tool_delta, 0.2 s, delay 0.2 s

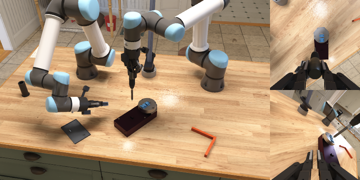R -179 924 1004, 81 39 43, 58 -58 -57, 10. L -20 729 1018, -2 100 0, 62 1 -78, 30. Camera 1025, -1 64 77, 100 1 0

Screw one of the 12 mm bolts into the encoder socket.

R473479460537491411500 L540555512499500477470
